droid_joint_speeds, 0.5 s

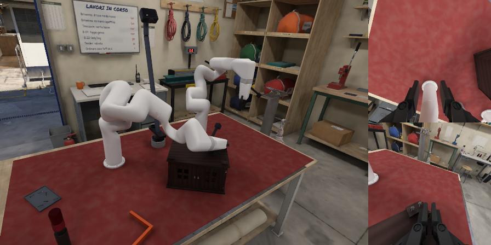R joints -9 37 56 110 69 34 -139, 462 170 204, -16 92 -36, 94 25 23, 6. L joints 30 -55 -35 132 -29 96 35, 299 470 330, 0 0 -100, 50 -87 0, 40. Camera 1110 -556 762, -74 52 -42, 55 83 5

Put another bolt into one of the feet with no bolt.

[0.00, -0.01, 0.00, 0.00, 0.00, 0.01, 0.01, 0.76, 0.00, 0.00, 0.00, 0.00, 0.00, 0.00, 0.00, 0.56]
